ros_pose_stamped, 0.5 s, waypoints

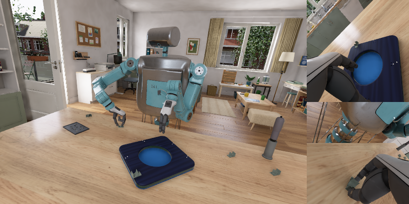R 304 -223 22, 0 0 -100, -44 90 0, 8, tips 15 31 124, 15 64 125, 7 45 63. L 403 109 133, -7 0 -100, -100 0 7, 96, tips 15 12 123, 21 -106 124, 4 -106 125. Base. Camera 1134 258 497, -91 -28 -30, -31 95 7
right_pose: {position: {x: 0.3037, y: -0.2231, z: 0.0218}, orientation: {x: -0.224, y: 0.975, z: 0.001, w: 0.001}}
right_gripper: {position: 0.0084}
right_thumb: {thumb_x: 0.0151, thumb_y: 0.0309, thumb_z: 0.1240}
right_index: {index_x: 0.0154, index_y: 0.0635, index_z: 0.1248}
right_middle: {middle_x: 0.0069, middle_y: 0.0450, middle_z: 0.0627}
left_pose: {position: {x: 0.4032, y: 0.1085, z: 0.1330}, orientation: {x: 0.707, y: -0.706, z: -0.026, w: 0.026}}
left_gripper: {position: 0.0960}
left_thumb: {thumb_x: 0.0152, thumb_y: 0.0120, thumb_z: 0.1231}
left_index: {index_x: 0.0212, index_y: -0.1057, index_z: 0.1242}
left_middle: {middle_x: 0.0041, middle_y: -0.1062, middle_z: 0.1253}
base: {forward: 0.0000, left: 0.0000, turn_left: 0.000}

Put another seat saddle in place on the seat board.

right_pose: {position: {x: 0.3151, y: -0.2027, z: 0.0722}, orientation: {x: -0.166, y: 0.986, z: 0.000, w: 0.002}}
right_gripper: {position: 0.0000}
right_thumb: {thumb_x: 0.0158, thumb_y: 0.0379, thumb_z: 0.1221}
right_index: {index_x: 0.0163, index_y: 0.0569, index_z: 0.1229}
right_middle: {middle_x: 0.0069, middle_y: 0.0447, middle_z: 0.0633}
left_pose: {position: {x: 0.4300, y: 0.1985, z: 0.1290}, orientation: {x: 0.697, y: -0.717, z: -0.019, w: 0.018}}
base: {forward: 0.0000, left: 0.0003, turn_left: 0.000}
